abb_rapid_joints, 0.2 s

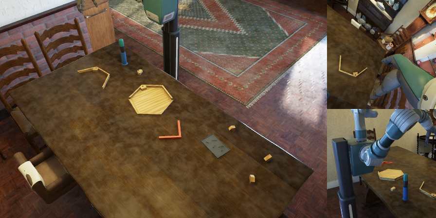R joints -11 134 32 116 108 -57 50, 484 -198 1221, 0 0 -100, 100 0 0, 96, tips 15 -12 123, 21 106 124, 4 106 125, -13 107 122, -28 104 102. Torso joints 702. Base. Camera 1253 1406 2011, -46 -52 -72, -74 68 -2
MoveAbsJ [-11.1,133.9,31.7,115.7,107.5,-57.1,49.7], vmax, fine, tool0;
g_MoveTo 96.0;
Set_thumb [14.9,-11.9,123.1];
Set_index [21.1,105.6,124.2];
Set_middle [3.9,106.2,125.3];
Set_ring [-12.6,106.7,121.6];
Set_little [-28.2,104.4,102.2];
Set_torso [701.9];
Set_base [0.0,0.0,0.0];

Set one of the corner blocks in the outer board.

Set_base [3.0,-10.5,0.5];
